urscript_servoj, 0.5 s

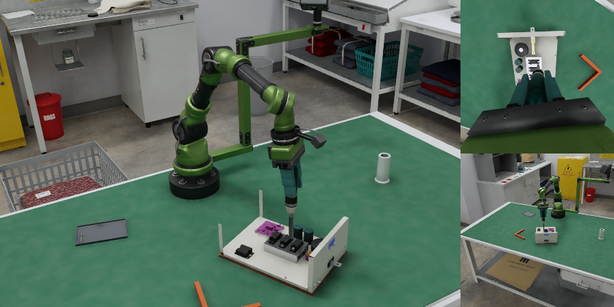R joints -14 28 -14 72 -14 88 118, 502 56 239, 12 9 -99, 58 -81 0, 30. Camera 1417 -569 905, -79 40 -46, 47 88 -4
servoj([-0.2378, 0.4880, -0.2438, 1.2574, -0.2477, 1.5378, 2.0509])
rq_move(173)

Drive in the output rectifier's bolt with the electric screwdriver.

servoj([-0.2377, 0.5243, -0.2397, 1.2687, -0.2165, 1.4783, 2.0707])
rq_move(199)
